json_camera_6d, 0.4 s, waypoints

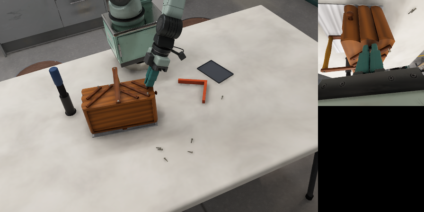R -37 -90 1148, -32 82 48, 42 58 -70, 6. Camera 920, -8 -71 -70
{"arm": {"position": [-0.037, -0.090, 1.148], "rotation": [0.849, 0.025, 0.528, 0.420, 0.576, -0.702], "gripper": 0.006}}

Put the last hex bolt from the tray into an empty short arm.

{"arm": {"position": [-0.036, -0.087, 1.149], "rotation": [0.849, 0.025, 0.528, 0.420, 0.576, -0.701], "gripper": 0.000}}
